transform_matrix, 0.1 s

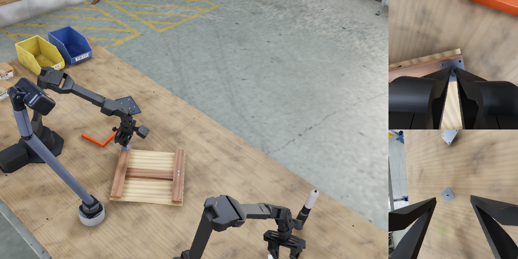R 335 -697 90, -24 -47 -85, -7 88 -47, 54. L 328 170 53, 0 -1 -100, 91 41 0, 7. Camera -453 -778 1339, 59 43 -69, 66 -74 10
right matrix: -0.969 -0.070 -0.236 0.335 0.051 0.881 -0.471 -0.697 0.240 -0.468 -0.850 0.090; gripper: 0.054
left matrix: -0.405 0.914 0.004 0.328 0.914 0.405 -0.012 0.170 -0.012 -0.001 -1.000 0.053; gripper: 0.007

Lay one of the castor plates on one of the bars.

right matrix: -0.963 0.210 -0.171 0.344 0.250 0.933 -0.260 -0.674 0.105 -0.294 -0.950 0.088
left matrix: -0.406 0.914 0.003 0.328 0.914 0.406 -0.010 0.170 -0.011 -0.001 -1.000 0.053; gripper: 0.000
